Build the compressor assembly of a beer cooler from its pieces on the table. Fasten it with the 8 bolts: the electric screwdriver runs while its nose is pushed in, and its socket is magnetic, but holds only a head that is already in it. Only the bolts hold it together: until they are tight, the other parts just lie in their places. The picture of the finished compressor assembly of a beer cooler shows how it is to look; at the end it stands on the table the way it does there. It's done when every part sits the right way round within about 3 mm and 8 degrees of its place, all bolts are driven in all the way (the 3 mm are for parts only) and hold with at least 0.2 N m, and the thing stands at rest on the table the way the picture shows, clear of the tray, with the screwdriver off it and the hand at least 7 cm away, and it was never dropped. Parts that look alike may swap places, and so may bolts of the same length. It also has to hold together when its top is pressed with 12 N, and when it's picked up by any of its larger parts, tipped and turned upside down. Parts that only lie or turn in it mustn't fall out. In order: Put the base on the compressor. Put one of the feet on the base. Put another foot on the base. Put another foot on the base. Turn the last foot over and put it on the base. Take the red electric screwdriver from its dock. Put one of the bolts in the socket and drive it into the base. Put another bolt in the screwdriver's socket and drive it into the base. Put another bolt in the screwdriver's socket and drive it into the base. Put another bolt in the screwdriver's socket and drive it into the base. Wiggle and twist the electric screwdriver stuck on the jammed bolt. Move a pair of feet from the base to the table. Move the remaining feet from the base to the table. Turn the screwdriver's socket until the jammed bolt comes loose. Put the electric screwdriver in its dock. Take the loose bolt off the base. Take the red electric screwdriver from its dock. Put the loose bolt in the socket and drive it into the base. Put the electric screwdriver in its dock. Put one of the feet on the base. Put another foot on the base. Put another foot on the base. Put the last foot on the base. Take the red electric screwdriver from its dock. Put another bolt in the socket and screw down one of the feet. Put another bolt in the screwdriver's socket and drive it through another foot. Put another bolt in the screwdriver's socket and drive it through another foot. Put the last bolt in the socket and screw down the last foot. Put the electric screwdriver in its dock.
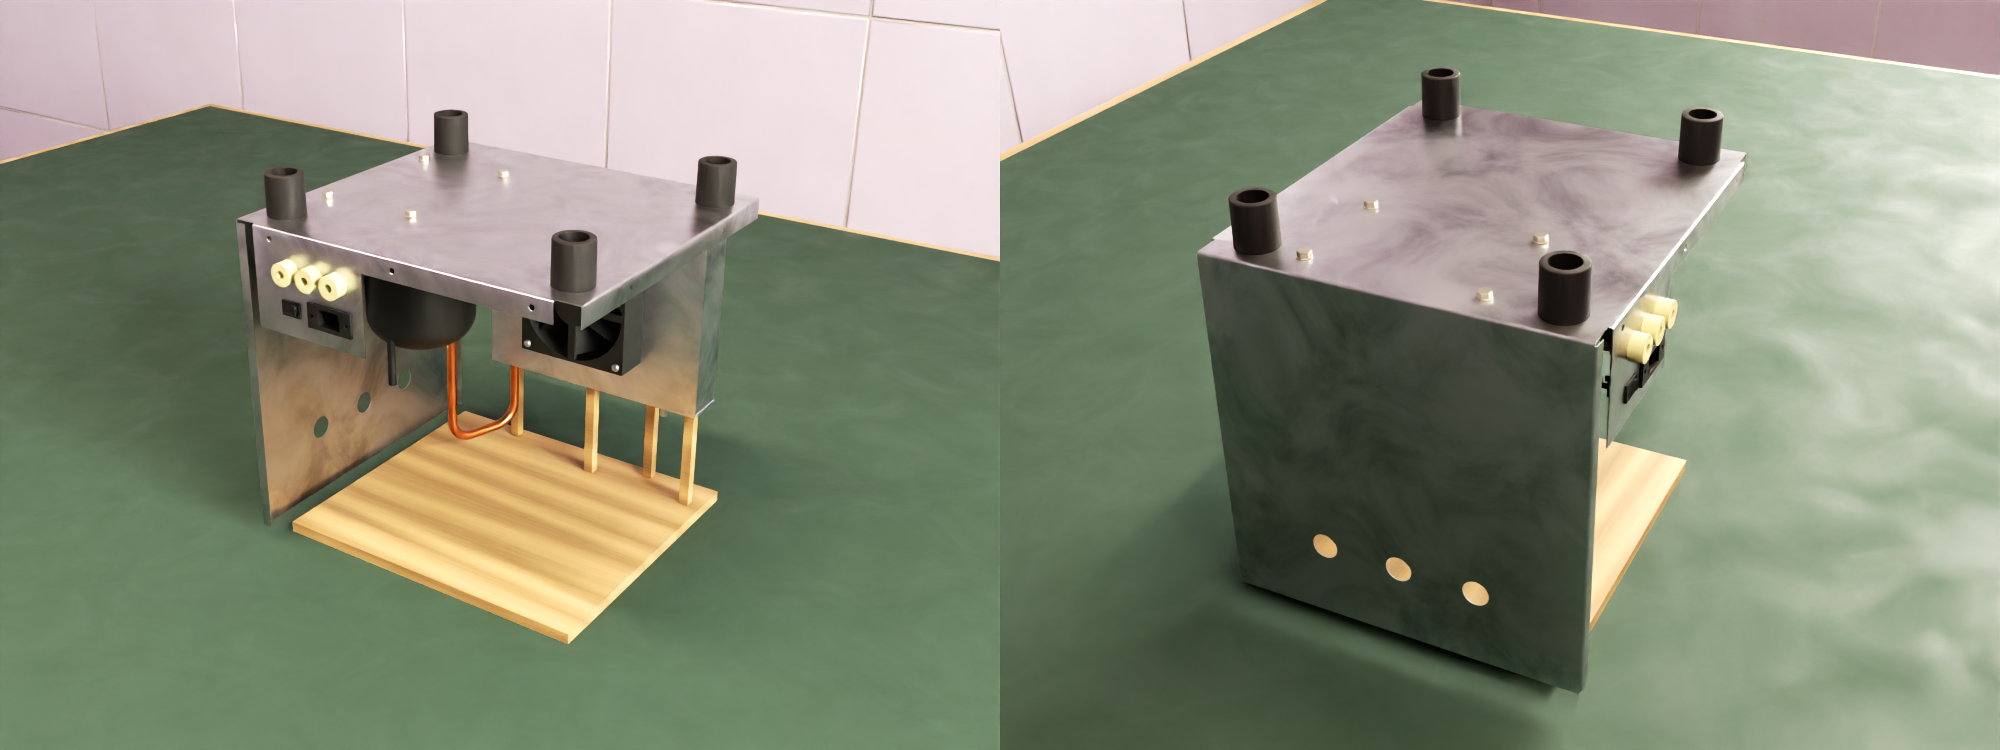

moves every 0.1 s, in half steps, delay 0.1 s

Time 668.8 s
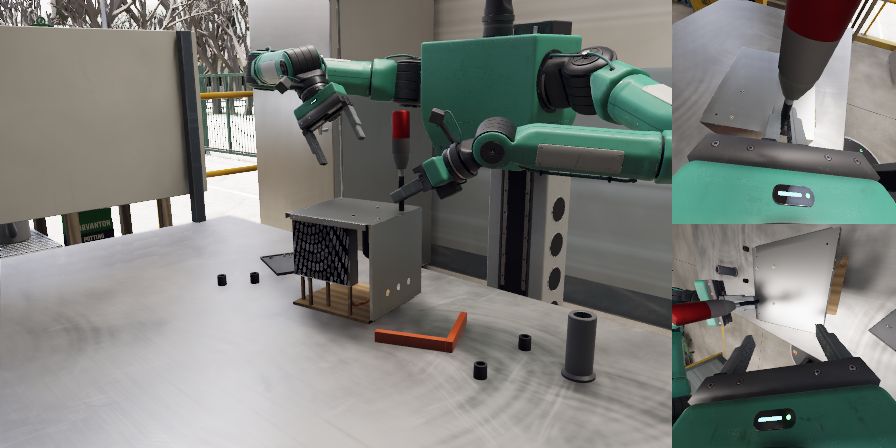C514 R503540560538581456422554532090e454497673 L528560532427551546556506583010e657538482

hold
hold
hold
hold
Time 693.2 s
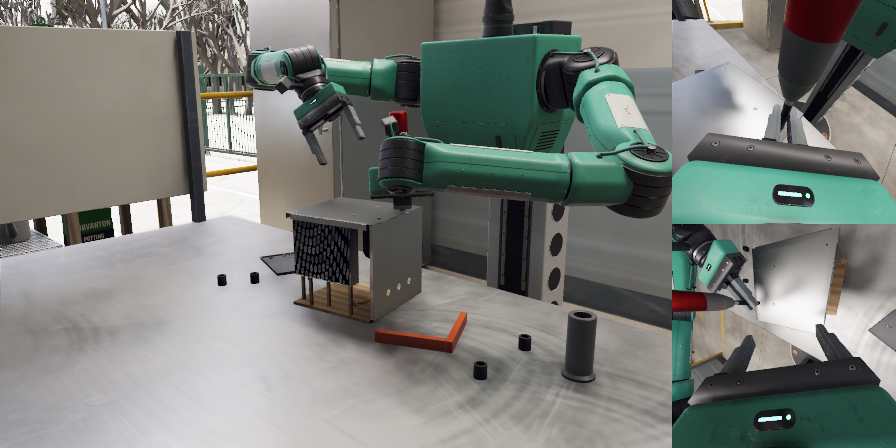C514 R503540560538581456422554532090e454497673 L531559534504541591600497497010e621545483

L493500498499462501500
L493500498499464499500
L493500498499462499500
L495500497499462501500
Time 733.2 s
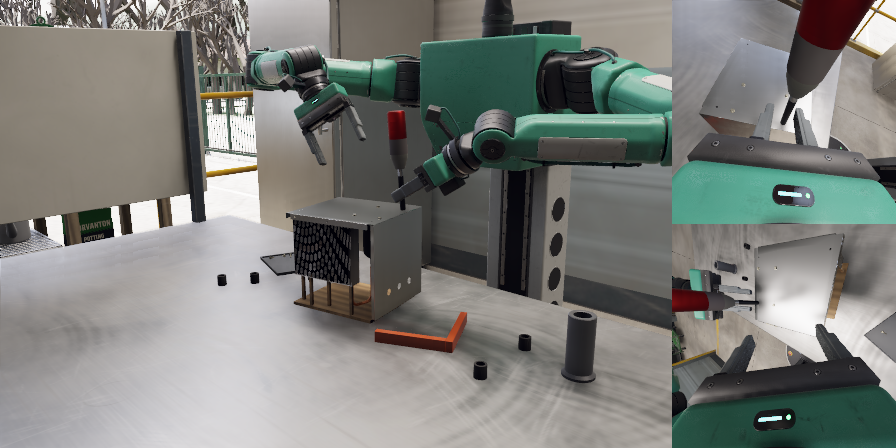C514 R504541559536582456416549524090e454497672 L531557530432553551555492583030e658528480

R507502499490476522500 L535470476
R507502499490474525500 L532468479496504498500
R506502497490474525500 L525466486492506497500
R504502499489474523500 L517464492489510494500
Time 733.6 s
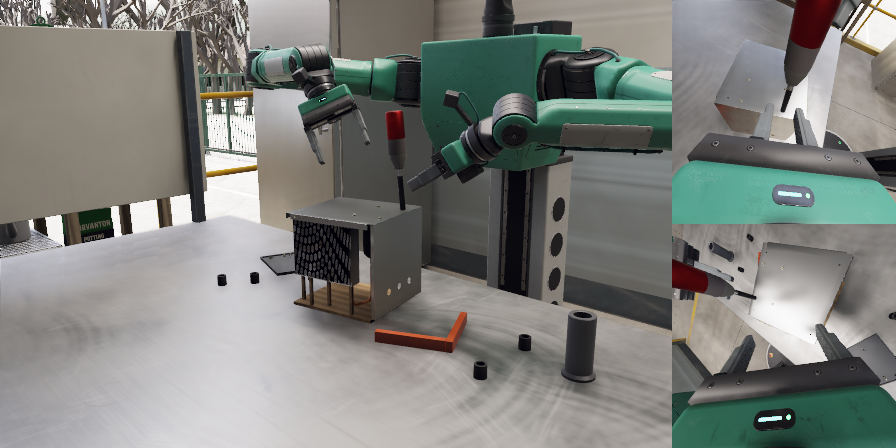C514 R505541559529585456406535504090e454496669 L537551525434556550557494582030e665524481

R504502499489474523500 L511460498486516491500
R504502499490474522500e502490487 L505454503482522489500
R506504497490474522500 L504450504479524489500
R506502497489474523500 L505448503478524487500
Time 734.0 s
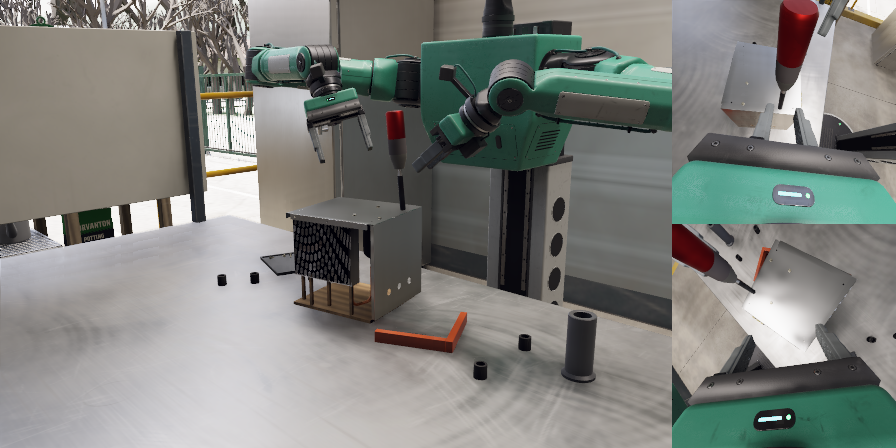C514 R505542558524586455403518483090e454495667 L539541525446566552568499573030e659519479

R506502497490474525500 L507444502477526486532
R506500497490474525500 L507444502477526486500
R506502497489472523500 L506444500477526486500
R506502497489474523500 L507444502477526486500
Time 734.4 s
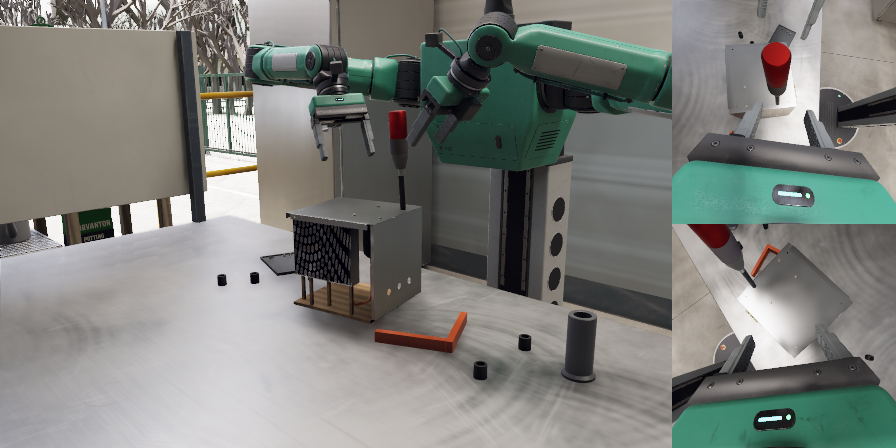C514 R507543557517586452407498463090e454494666 L540530524463580548581503559062e647512476

R504502496489474523500 L505442503477526486500
R504500496489474523500 L504444502477524486500
R506500497490474522500 L503448500477524486500
R507500496490474522500 L499456501477526486500
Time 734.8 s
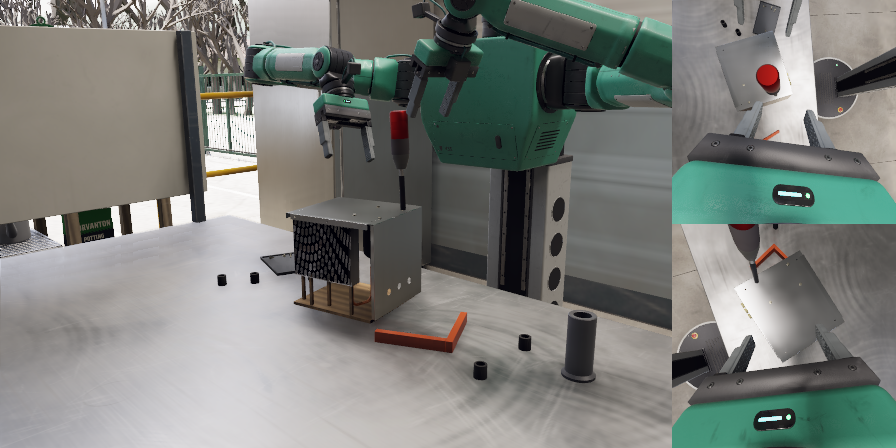C514 R507544555512585448418479446090e454494664 L541518524480590538591502542062e634503475

R507502496490474525470e502494493 L491462505477526486500
R506502497490474525500 L480474510477524486500e426454513
R506500497489474523500 L469482514477526486500
R507500496489474523500 L462490518477526486500e421446523
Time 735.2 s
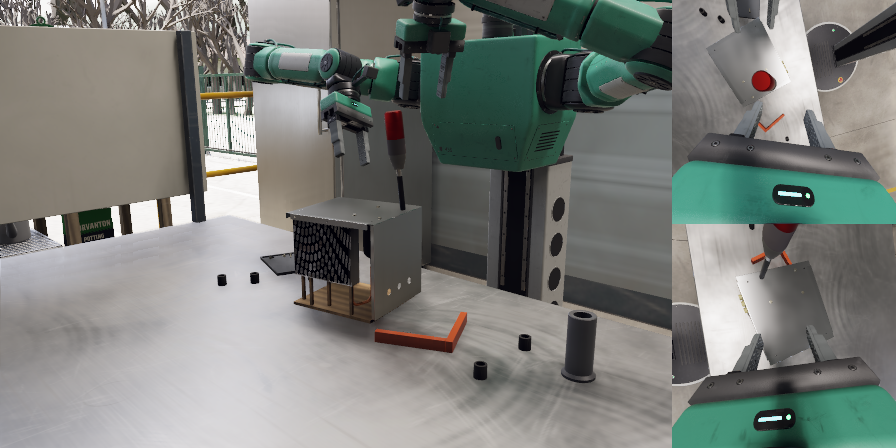C514 R509544554507582443438459433060e455492663 L536512526498597522598497521062e618493478

R507504496489474523500 L459502520477524486500e429442529
R507500496489474523500 L459506518478522487500e436442530
R507500496490474522500 L467514514481518490500e449454530
R509498495490474522500 L477526510486514494500e466464522
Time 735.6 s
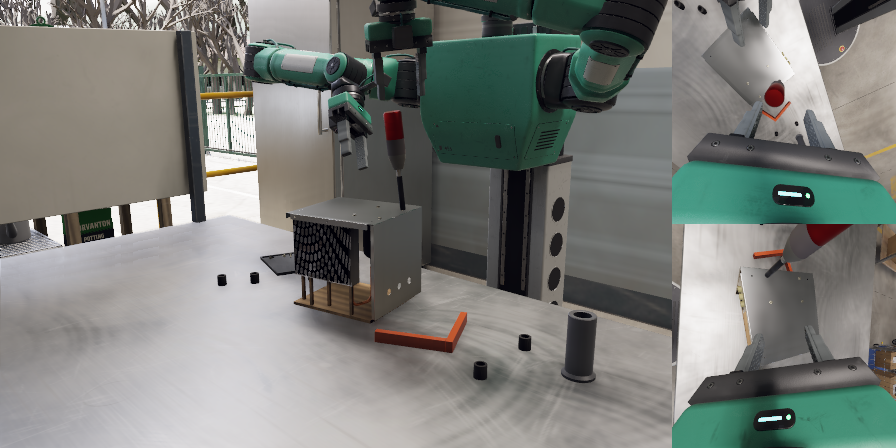C514 R510545553505579438458446427060e455492663 L528514529509599508599491508062e605481484

R510500496490474525500 L488540508492510497500e481482512
R509500495490474525500 L498552504496506498500
R509502495489474523500 L505562506497502500500
R509502495489474523500 L507560505
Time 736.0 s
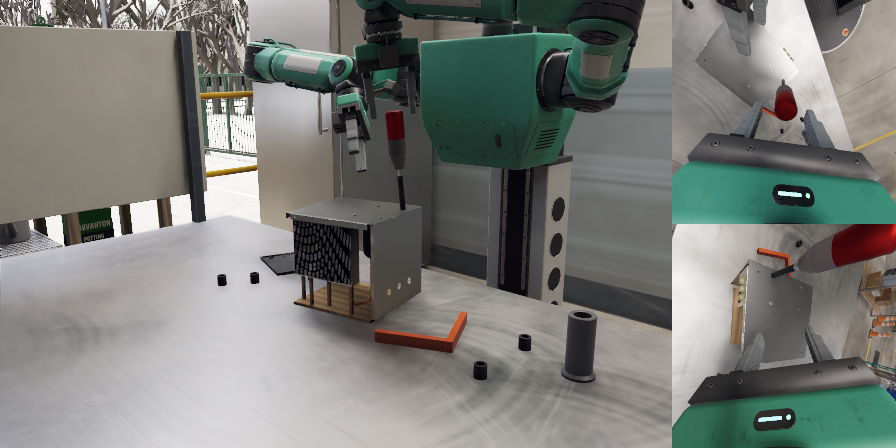C514 R511545552504574433484435426060e455492662 L527525530511599503599488503062e602481485

R509500495490474522500 L510552505
R509500495490472522500 L510546505
R509500495490472525500 L508540503
R509502498490474525500 L504528502
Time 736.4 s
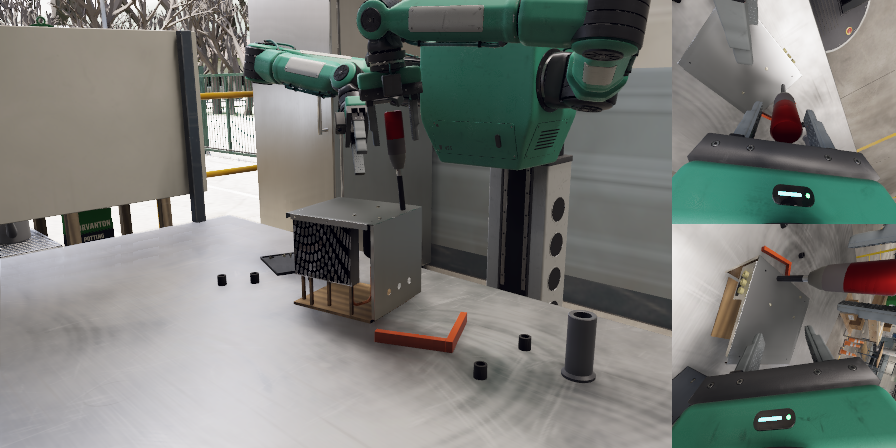C514 R513546550505570429511429431060e454493662 L528535531511599503599489503062e603486484

R510502496489474523500 L504520502
R510500496489474523500 L503512500
R510500496489474523500 L503506500
R510500496489474523500e501492499 L501502501
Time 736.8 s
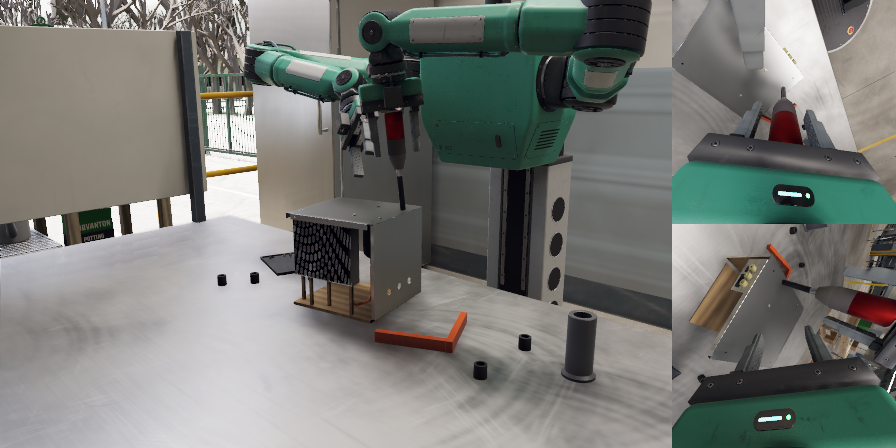C514 R514546549507565425536428441060e454493663 L528539531511599503599489503062e603488483

R510500496490474522500 L501500501
R510500496492474524500
R509500498490474525500
R510500496489474523500
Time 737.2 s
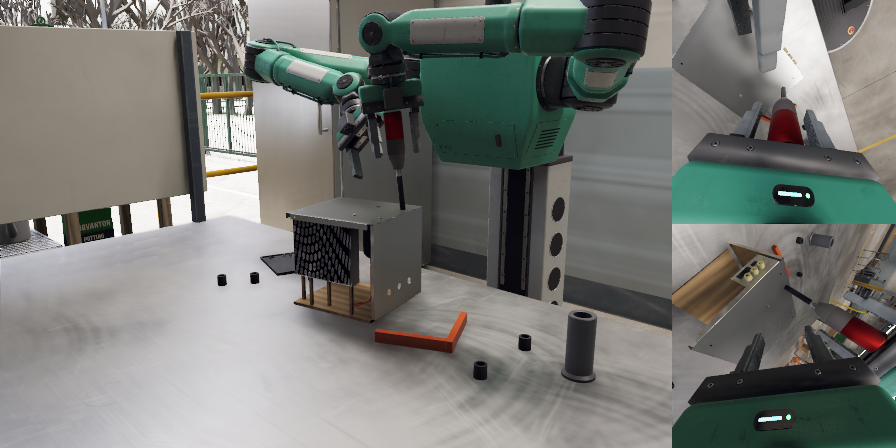C514 R516547548511561422560433456060e455491663 L528539531511599503599489503062e603488483

R510500496490474522500
R510500496489474523500
R510500496489474523500
R510500496490474525500
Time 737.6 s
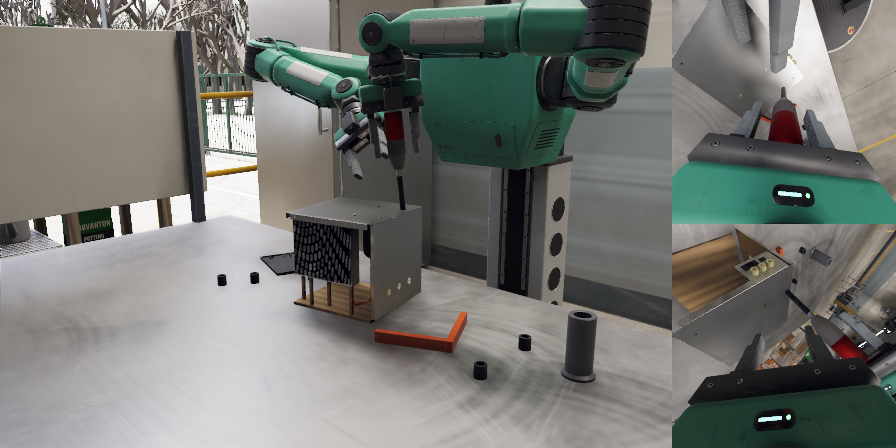C514 R518547547517557420577442475060e455490663 L528539531511599503599489503062e603488483

R510500496490474525500
R513500496490474522500
R511502498490472522500
R511502498490472525500
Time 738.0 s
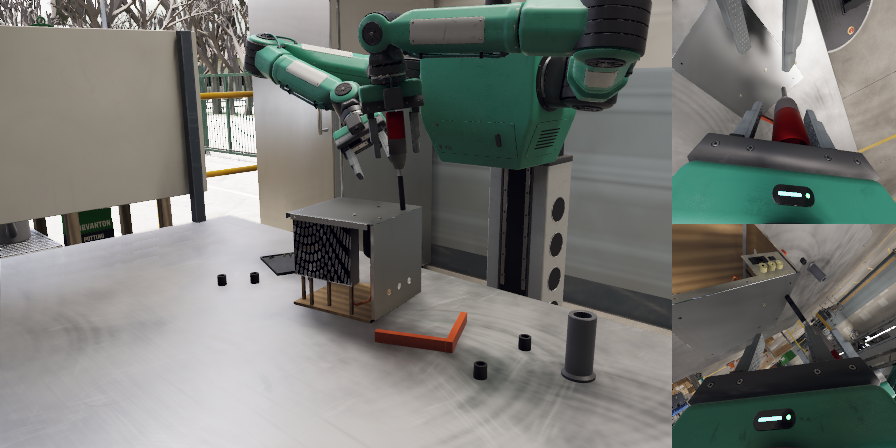C514 R520547546523555419590456496060e456487661 L528539531511599503599489503062e603488483

R510502499490474525500
R510502499489474523500e503496495
R510500496490474522500e502502496
R511502498490474522500 Le499496501
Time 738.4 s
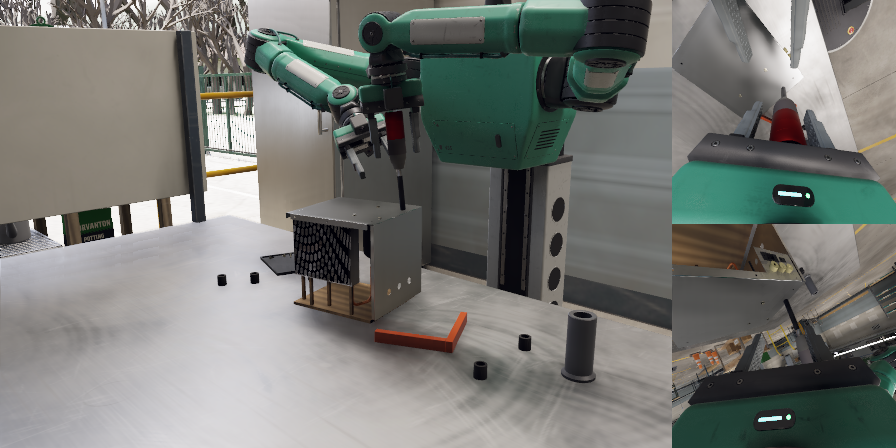C514 R522548545529553421595473517060e456485660 L528539531511599503599489503062e603488483

R511500498489474523500e503492489
R511502498489474523500
R512506495492476521500e505486482
R512506489493480519500
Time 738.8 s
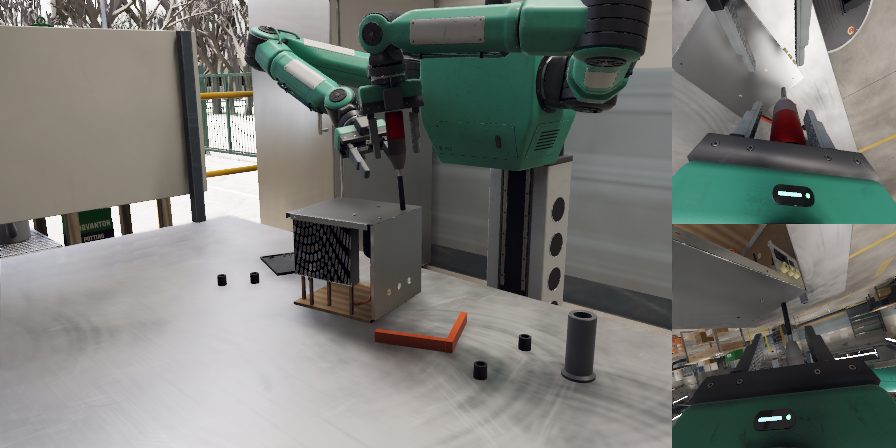C514 R524549544536553423593491537060e457483658 L528539531511599503599489503062e603487483

R514512485494484514500
R517516480495490510500
R517518474497494505500
R516518470
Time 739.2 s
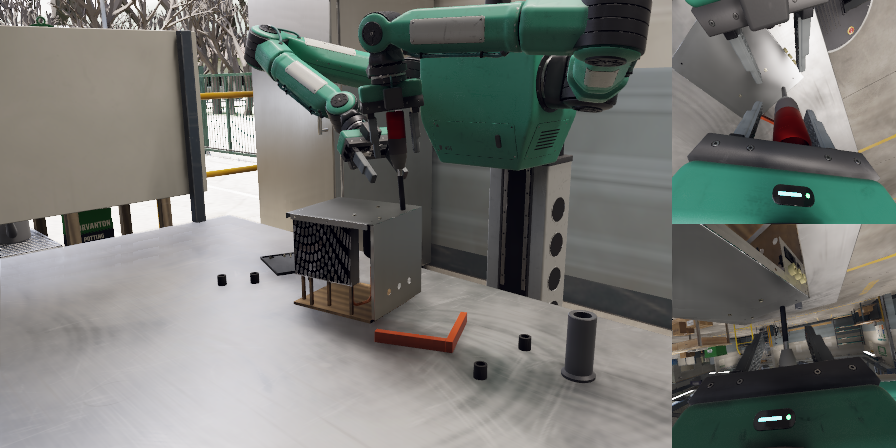C514 R527552540538553424589500545060e458485651 L528539531511599503599489503062e603487483

R516518470
R514516474
R514512480
R511508488
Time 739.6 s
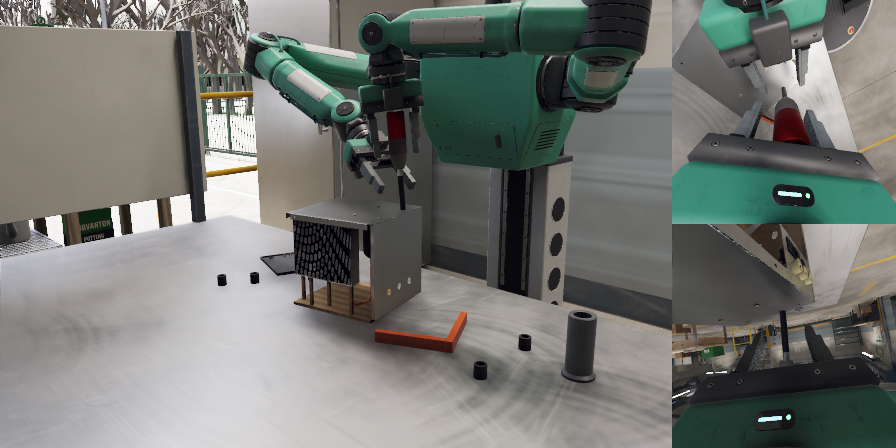C514 R530556534538553424589500545060e458490644 L528539531511599503599489503062e603487483

R506504495
hold
L501498501
hold
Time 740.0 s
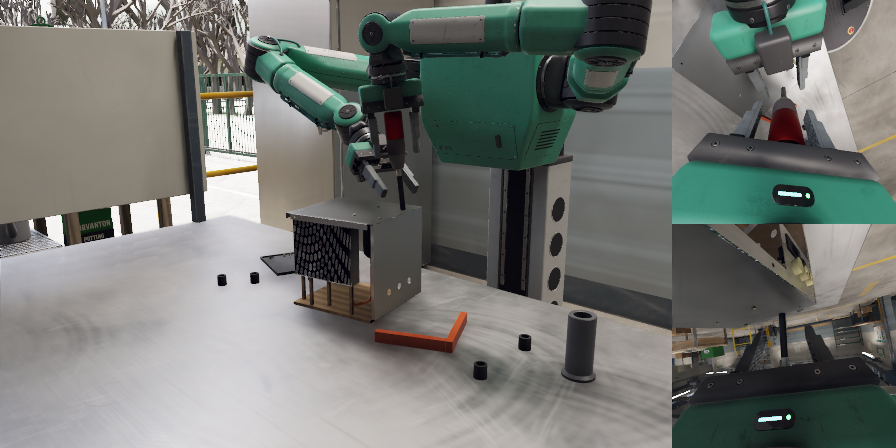C514 R530557533538553424589500545060e458491643 L528539531511599503599489503062e603487483

hold
hold
hold
hold
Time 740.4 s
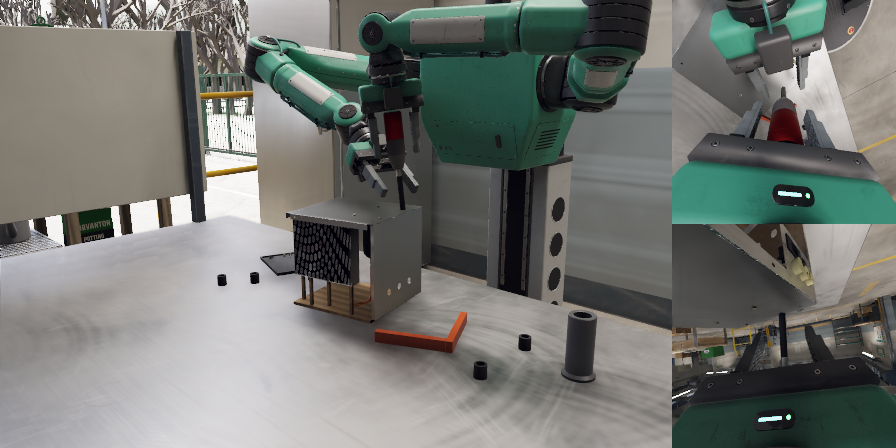C514 R530557533538553424589500545060e458491643 L528539531511599503599489503062e603487483

hold
hold
hold
hold
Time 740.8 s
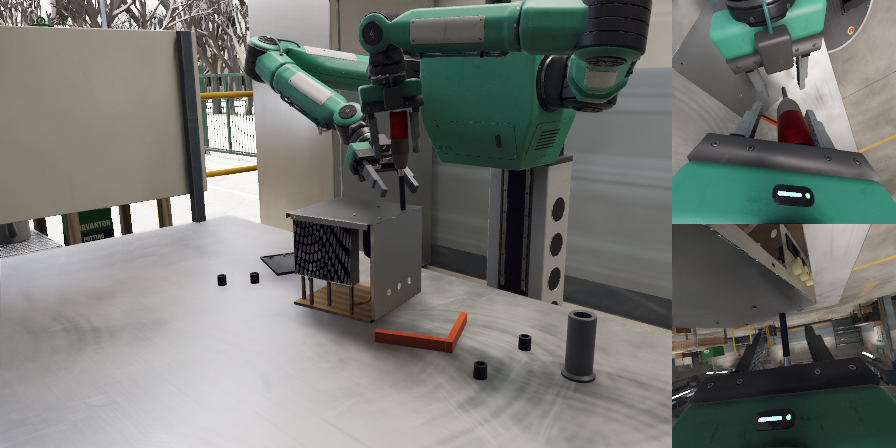C514 R530557533538553424589500545060e458491643 L528539531511599503599489503062e603487483

hold
hold
hold
hold
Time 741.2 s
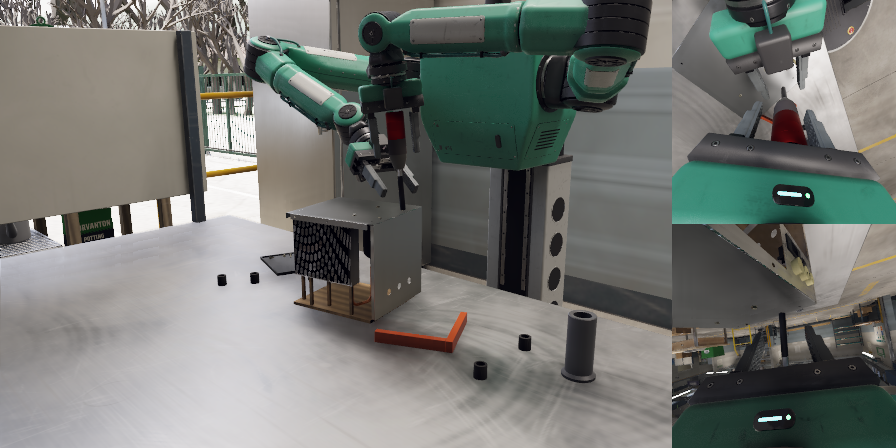C514 R530557533538553424589500545060e458491643 L528539531511599503599489503062e603487483

hold
hold
hold
hold
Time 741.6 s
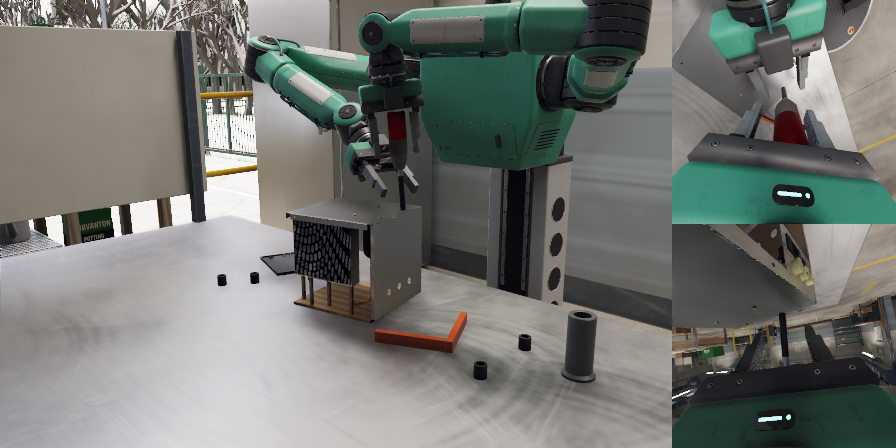C514 R530557533538553424589500545060e458491643 L528539531511599503599489503062e603487483

hold
hold
hold
hold
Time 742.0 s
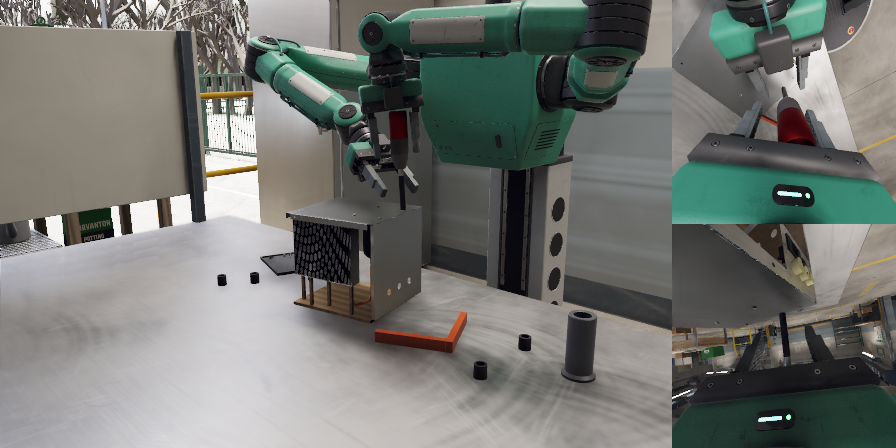C514 R530557533538553424589500545060e458491643 L528539531511599503599489503062e603487483

hold
hold
hold
hold
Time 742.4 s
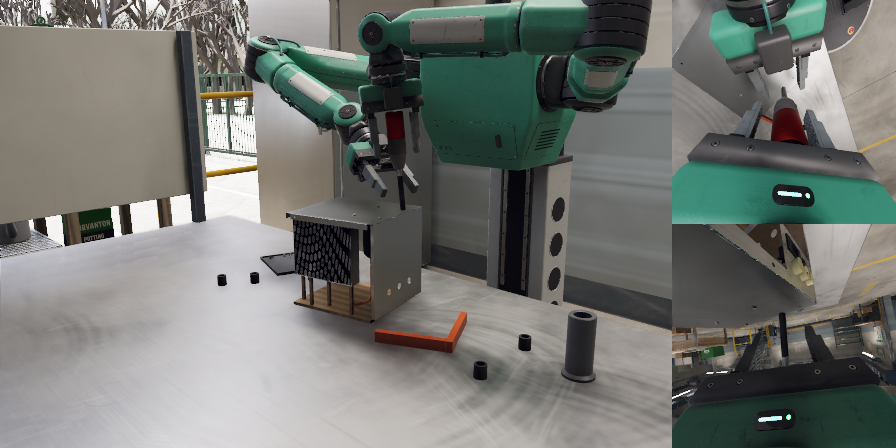C514 R530557533538553424589500545060e458491643 L528539531511599503599489503062e603487483

hold
hold
hold
hold
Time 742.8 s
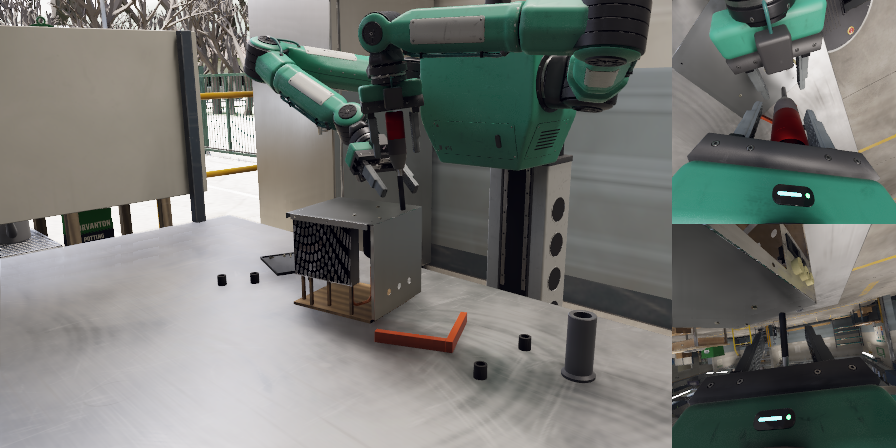C514 R530557533538553424589500545060e458491643 L528539531511599503599489503062e603487483

hold
hold
hold
hold
